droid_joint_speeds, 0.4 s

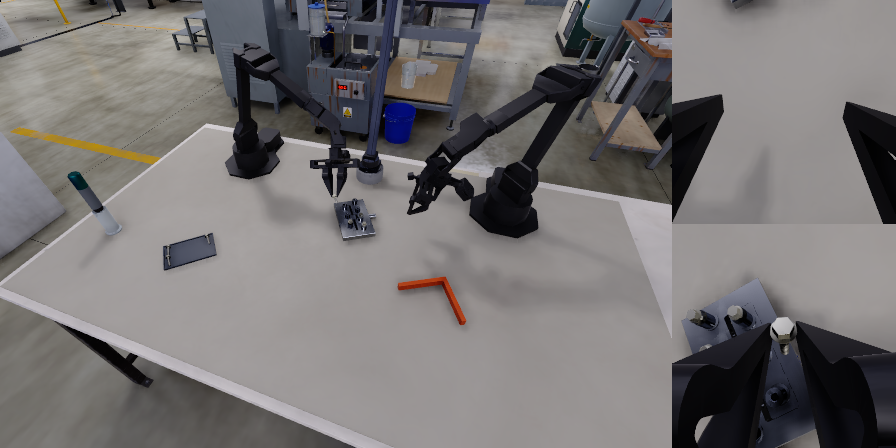R joints 79 13 105 -46 50 103, 255 -43 107, 60 21 -77, 12 -98 -17, 13. L joints 50 -10 125 14 51 -47, 238 192 113, 1 -32 -95, -100 0 -1, 66. Camera 967 231 738, -66 -25 -71, -34 94 -2

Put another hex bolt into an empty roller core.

[0.28, 0.22, -0.13, -0.43, 0.08, -0.01, 0.87, 0.00, 0.00, 0.00, 0.00, 0.00, 0.00, 0.00]
